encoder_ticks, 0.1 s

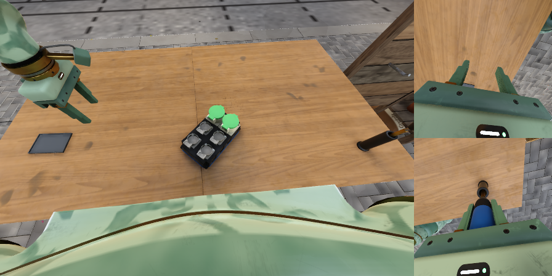R joints 86 95 -82 67 125 -102 3, 320 -716 202, 3 0 -100, 2 -100 0, 36. L joints 99 66 -83 120 -126 118 -76, 417 301 256, 0 0 -100, -100 0 0, 60. Torso joints 307. Base. Camera 141 -6 562, 45 -4 -89, -9 -100 0
3024,3132,1112,2816,3472,886,2078,36,3176,2804,1101,3415,616,3396,1182,60,307,0,0,2048

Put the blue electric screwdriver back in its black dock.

2992,3123,1074,2808,3464,972,2036,26,3176,2805,1101,3415,616,3396,1182,60,307,0,0,2048
